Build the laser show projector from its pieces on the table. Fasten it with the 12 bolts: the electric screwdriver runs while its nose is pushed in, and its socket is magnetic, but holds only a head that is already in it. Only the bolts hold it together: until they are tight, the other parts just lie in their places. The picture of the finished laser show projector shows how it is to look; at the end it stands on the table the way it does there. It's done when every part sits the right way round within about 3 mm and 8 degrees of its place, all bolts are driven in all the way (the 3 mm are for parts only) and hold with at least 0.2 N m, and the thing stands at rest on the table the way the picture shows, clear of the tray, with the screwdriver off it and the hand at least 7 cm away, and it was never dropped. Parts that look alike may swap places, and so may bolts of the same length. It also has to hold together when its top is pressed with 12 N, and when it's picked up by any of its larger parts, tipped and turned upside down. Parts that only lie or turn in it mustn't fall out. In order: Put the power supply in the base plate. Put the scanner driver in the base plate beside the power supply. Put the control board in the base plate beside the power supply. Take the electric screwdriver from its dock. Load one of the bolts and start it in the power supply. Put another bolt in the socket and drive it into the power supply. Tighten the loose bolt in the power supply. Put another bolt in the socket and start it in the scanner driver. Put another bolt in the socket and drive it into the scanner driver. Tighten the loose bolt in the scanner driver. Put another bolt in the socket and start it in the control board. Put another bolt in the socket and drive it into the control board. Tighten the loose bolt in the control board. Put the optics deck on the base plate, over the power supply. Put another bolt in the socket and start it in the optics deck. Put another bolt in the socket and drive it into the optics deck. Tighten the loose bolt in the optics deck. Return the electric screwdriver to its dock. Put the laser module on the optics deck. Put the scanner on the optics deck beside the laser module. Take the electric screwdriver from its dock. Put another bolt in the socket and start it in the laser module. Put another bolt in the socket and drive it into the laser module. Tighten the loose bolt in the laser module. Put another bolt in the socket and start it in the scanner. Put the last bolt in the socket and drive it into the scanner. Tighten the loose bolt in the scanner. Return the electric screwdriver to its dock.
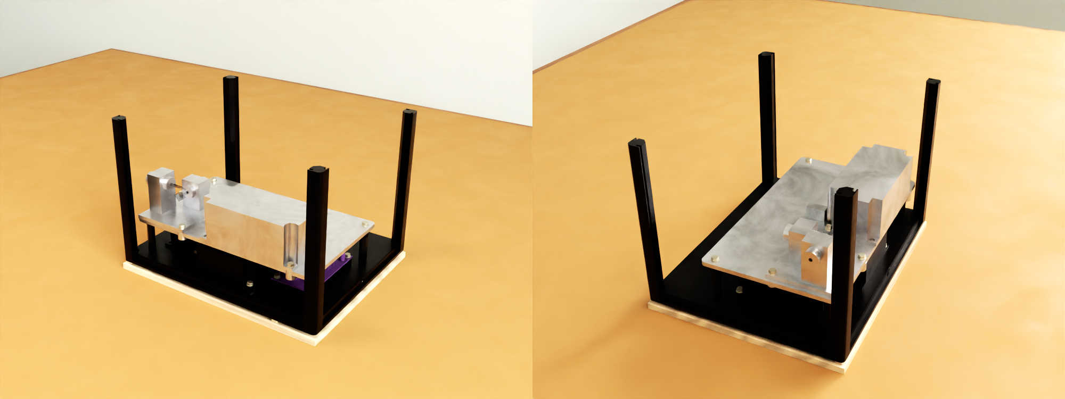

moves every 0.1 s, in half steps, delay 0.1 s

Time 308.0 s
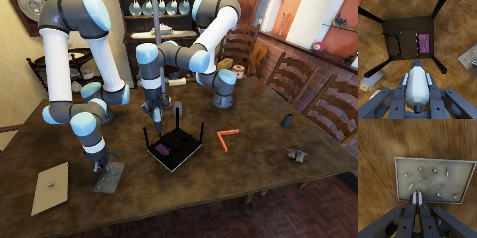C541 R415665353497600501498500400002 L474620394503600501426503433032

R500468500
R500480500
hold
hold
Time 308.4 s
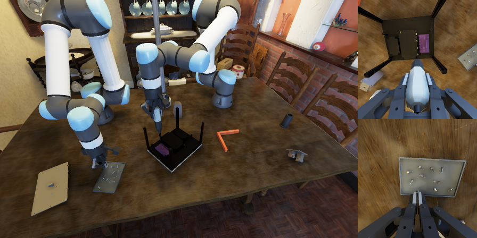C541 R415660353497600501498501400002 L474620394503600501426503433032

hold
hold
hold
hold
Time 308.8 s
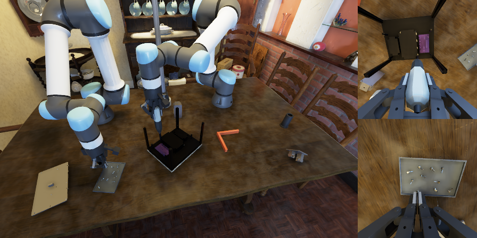C541 R415660353497600501498501400002 L474620394503600501426503433032

hold
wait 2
L502506501
L500508500
L500508500
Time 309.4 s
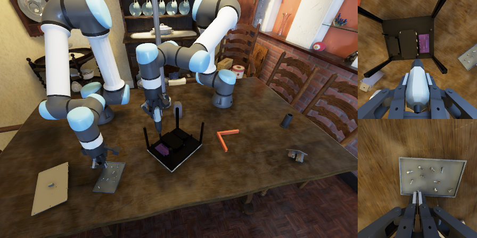C541 R415660353497600501498501400002 L474620394502600501426503433032

L500508500
L500508500
hold
hold
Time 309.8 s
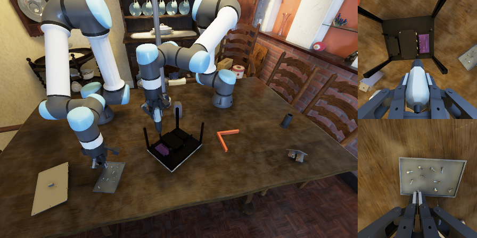C541 R415660353497600501498501400002 L474620394503600501426503433032

hold
L500508500
hold
hold
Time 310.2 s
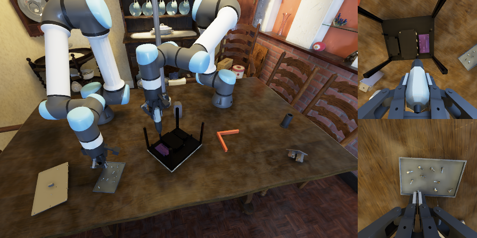C541 R415660353497600501498501400002 L474621394503600501426503433032

hold
L502508501
hold
hold
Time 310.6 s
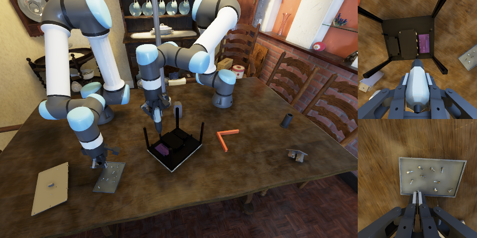C541 R415660353497600501498501400002 L474621394503600501426503433032

hold
hold
hold
hold
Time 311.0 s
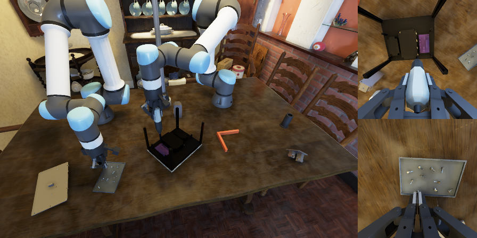C541 R415660353497600501498501400002 L474621394503600501426503433032

hold
hold
hold
hold
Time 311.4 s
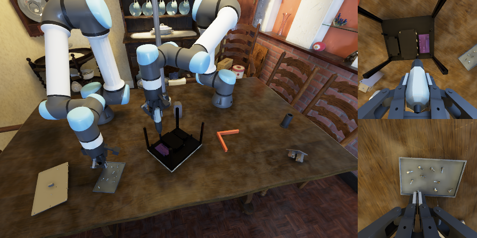C541 R415660353497600501498501400002 L474621394503600501426503433032

hold
hold
hold
hold
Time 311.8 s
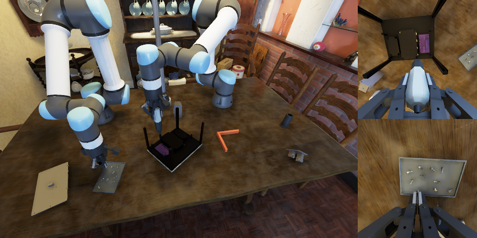C541 R415660353497600501498501400002 L474621394503600501426503433032

hold
hold
hold
hold
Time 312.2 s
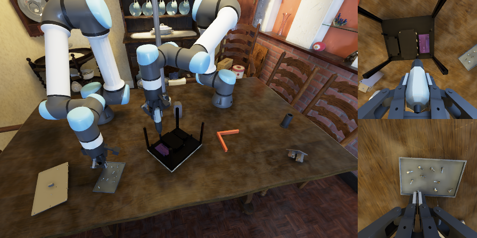C541 R415660353497600501498501400002 L474621394503600501426503433032

hold
hold
hold
hold
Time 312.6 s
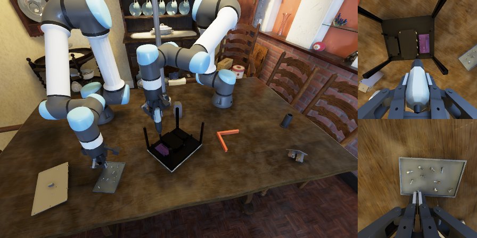C541 R415660353497600501498501400002 L474621394503600501426503433032

L500502500
L500500500
L500498500
L499498502
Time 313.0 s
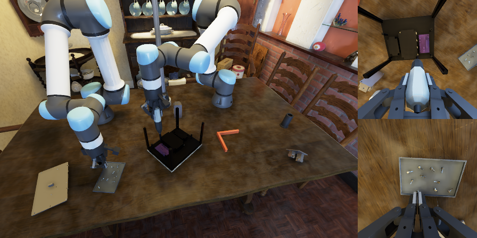C541 R415660353497600501498501400002 L474621394503600501426503433032

hold
L500498500
hold
hold
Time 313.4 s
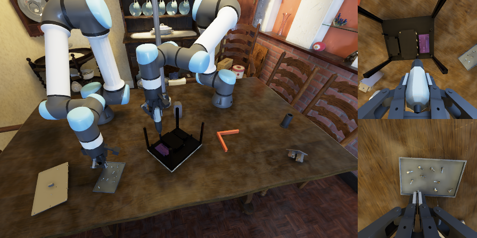C541 R415660353497600501498501400002 L474620395503600501426503433032

hold
hold
hold
L500494500
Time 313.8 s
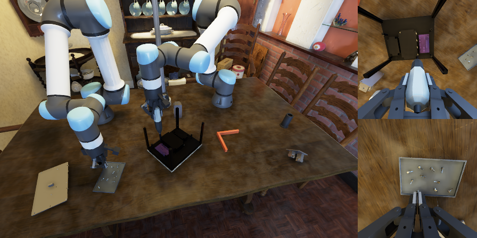C541 R415660353497600501498501400002 L474620394503600501426503433032

L500486500
L500472500
L503460500
L507454498
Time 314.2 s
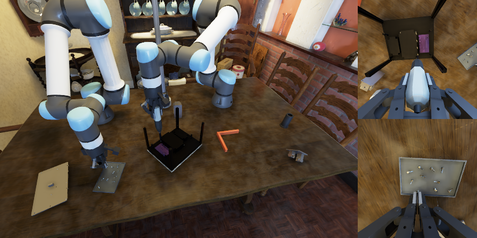C541 R415660353497600501498501400002 L474617395502600501426503433032

L518454497499500502500
L540466491499500502500
L565478486499500504500
L588490483501500506500
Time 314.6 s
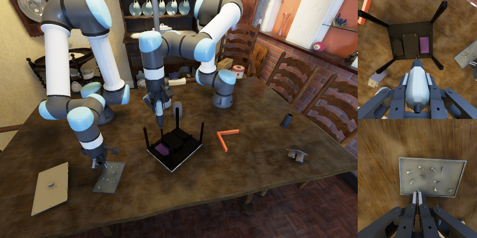C541 R415660353497600501498501400002 L480609393501600500426501433032

L601496483
L602498482500500503500
L588502483499500504500
L567508487
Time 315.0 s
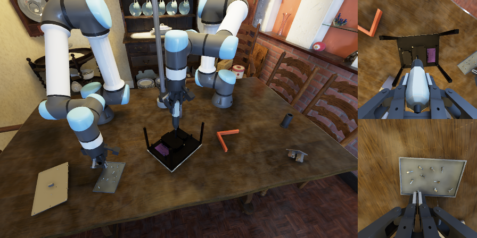C541 R414660353497600501498501400002 L501609389496600500426498433032

L543512491500500500500
L518512497
L506510499
L500504500
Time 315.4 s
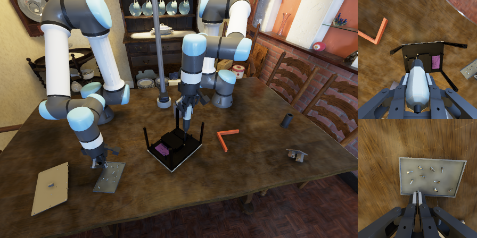C541 R415660353497600501498501400002 L509612388496600500426497433032

hold
hold
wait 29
L500498500
R502496504501498496500 L498502499
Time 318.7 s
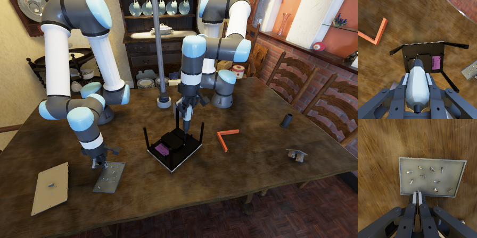C541 R415660353497600501498501400002 L509612388496600500426497433032

R508492509503496490500 L498506499
R513488516508492481500 L497510500
R514486524510490475500 L497512500
R517484529511488470500 L497512500
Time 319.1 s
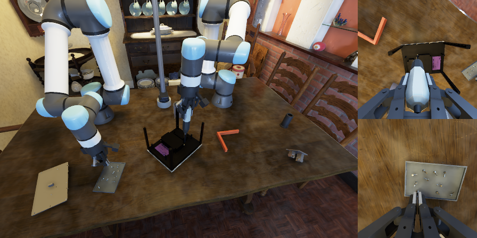C541 R417658356509599505504505400002 L508615388496600500426497433032

R519482531512488469500 L497514500
R517480529514488470500 L497514500
R519480528514486467500 L497512500
R519480528514486467500 L498510499
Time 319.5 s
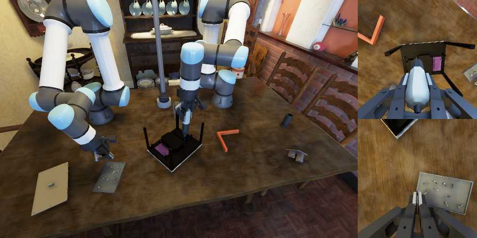C541 R421654363531594515515511402002 L508618388496600500426497433032

R519478528514486467500 L500508500
R520478529514488467500 L500508500
R519480531514488467500 L499508502
R519480531514486467500 L500510500
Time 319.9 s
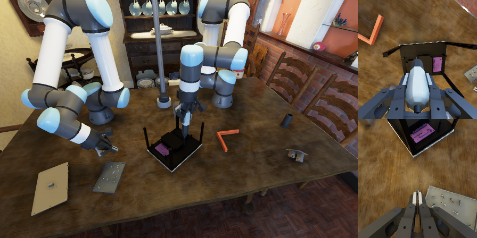C541 R425649369550583527527515405002 L508620388496600500426497433032

R519478531514486467500 L500512500
R517480529514486467500
R517480529512486469500 L499508502
R519478531514486467500
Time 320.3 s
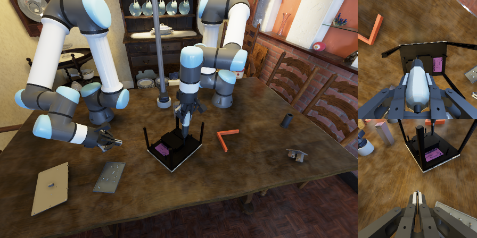C541 R429645376564567539540514410002 L508621388496600500426497433032

R519478531515486468500
R517480529515486468500
R517480529514486467500 L500508500
R517480529514488467500
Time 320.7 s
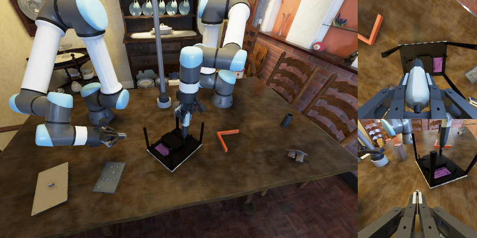C541 R433640382572547551552512415002 L508621388496600500426497433032

R517478529514486467500
R517478529514486467500
R516478528514486467500 L500508500
R514480527512488469500
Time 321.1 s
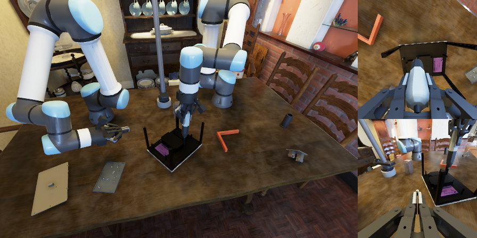C541 R437635388576524561562506421002 L508621388496600500426498433032

R513482526511488473500
R511488519509492479500
R506492512507494485500
hold
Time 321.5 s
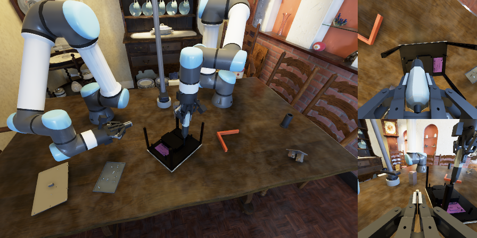C541 R439632393574508566567500425002 L508621388496600501426498433032

hold
hold
hold
hold
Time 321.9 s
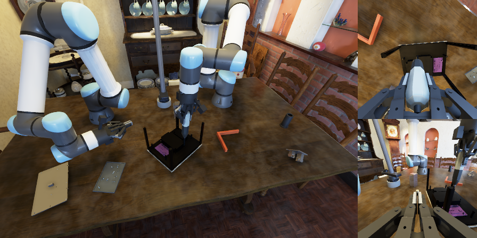C541 R439632393574507567567500426002 L508621388496600501426498433032

hold
hold
hold
hold
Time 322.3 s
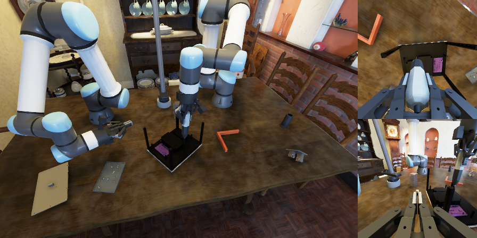C541 R439632393574508567567500426002 L508621388496600501426498433032

hold
hold
hold
hold
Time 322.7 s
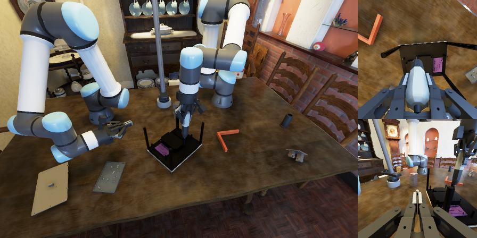C541 R439632393574508567567500426002 L508621388496600500426497433032

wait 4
L500504503
L502502501
L500500500
L500500500
L499498502
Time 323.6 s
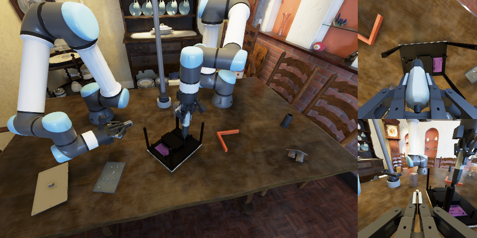C541 R439632393574508567567500426002 L508621388496600500426497433032

hold
L500500500
hold
hold
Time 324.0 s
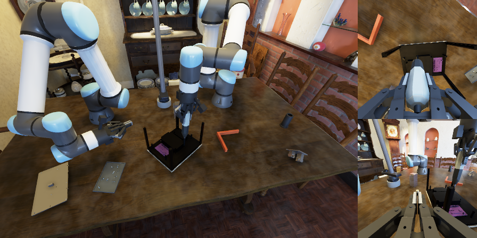C541 R439632393574508567567500426002 L508620388496600500426497433032

hold
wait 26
L500496500
L500488500
L500474500
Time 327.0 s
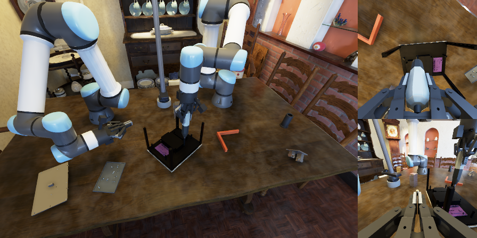C541 R439632393574508567567500426002 L508620388496600500426497433032

L500460500
L497452500
L483446502
L465446502
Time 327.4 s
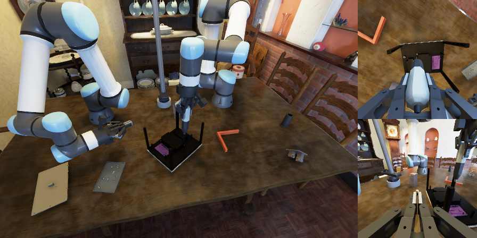C541 R439632393574508567567500426002 L506611388496600500426497433032

L443448503
L424450505
L411452508
L410454510500500500500
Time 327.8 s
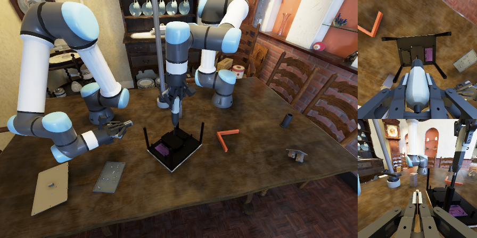C541 R439632393574508567567500426002 L491600389496600500426497433032

L408452509
L408452509501500498500
L408452509
L410454507
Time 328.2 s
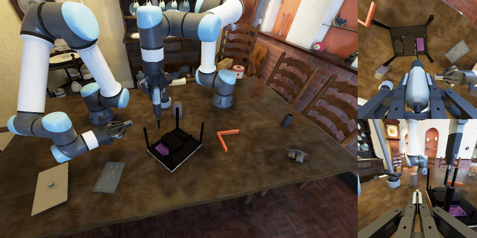C541 R439632393574508567567500426002 L471590391498600500426499433032

L410452507
L410452507500500500500
L411454508
L418462509
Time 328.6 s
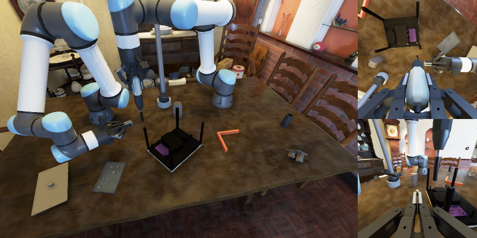C541 R439632393574508567567500426002 L452580393499600500426499433032

L435474507500500500500
L456494503
L476508501
L492512501
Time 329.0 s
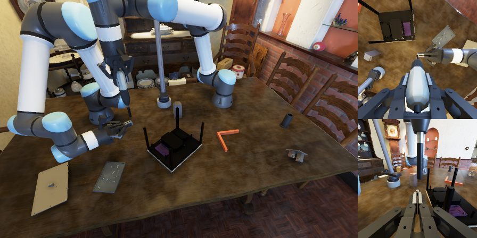C541 R439632393574508567567500426002 L441578394499600500426500433032

L500508500
hold
hold
hold
hold
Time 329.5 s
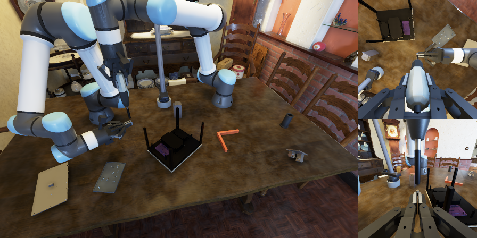C541 R439632393574508567567500426002 L441579394499600500426499433032

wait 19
L500498500
L500500500
L500504500
L500506500
L500506500
R500498500 L500504500
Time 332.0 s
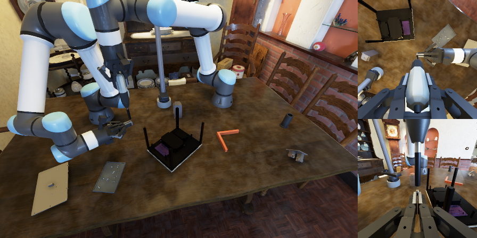C541 R439632393574508567567500426002 L441581394499600500426499433032

L500504500
L500502500
L500502500
L500502500
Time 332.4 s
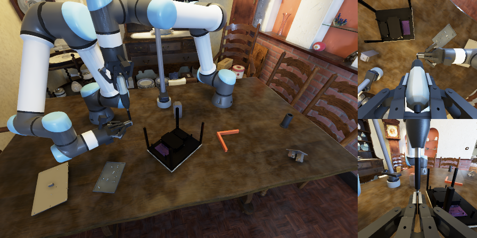C541 R439632393574508567567500426002 L441582394499600500426499433032

L500504500
L500506500
L500508500
L500510500
